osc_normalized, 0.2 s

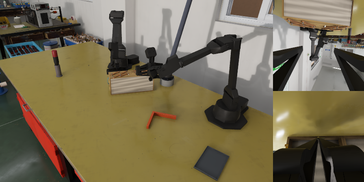R 276 -196 27, 32 69 -65, -91 41 -1, 2. L 298 51 223, -29 -91 -28, 95 -31 0, 66. Camera 1002 781 664, -58 -64 -50, -74 67 1

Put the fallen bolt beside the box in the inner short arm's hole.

[0.026, -0.071, 0.026, 0.004, -0.001, -0.004, 1.00, 0.000, 0.000, 0.000, 0.000, 0.000, 0.000, -1.00]
